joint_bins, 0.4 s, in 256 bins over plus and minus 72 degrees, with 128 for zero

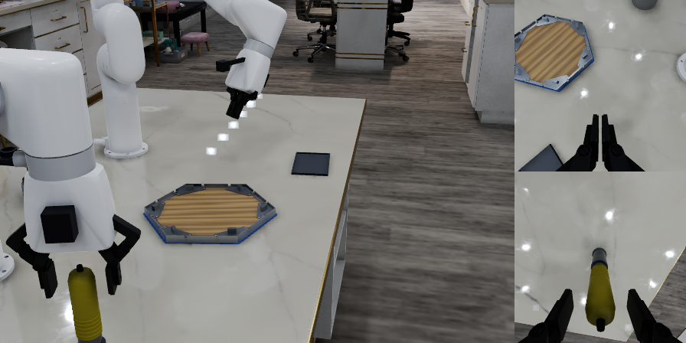R joints 66 -51 -79 118 -51 80 -102, 444 -586 205, 1 -1 -100, 96 28 1, 70. L joints -44 -3 38 131 26 74 -143, 410 276 165, -29 -43 -86, -82 57 0, 4. Camera 814 -1153 620, -22 89 -39, 97 23 -2

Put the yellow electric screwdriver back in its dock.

126 133 139 116 137 140 123 201 128 128 128 128 128 128 128 20
